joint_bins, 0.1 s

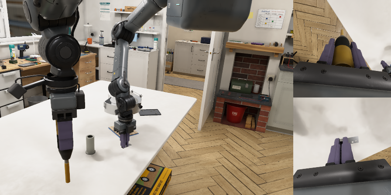R joints 45 34 -121 89 -30 -35 11, 221 -205 59, 0 0 -100, -82 -58 0, 7. L joints 98 55 -125 118 -63 -8 -15, 380 290 363, -1 0 -100, 27 -96 0, 36. Torso joints 689. Base. Camera 264 802 652, -12 -94 -33, -99 11 6

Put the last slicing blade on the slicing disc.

131 140 133 144 121 123 148 0 128 128 128 128 128 128 128 74 128 128 128 128
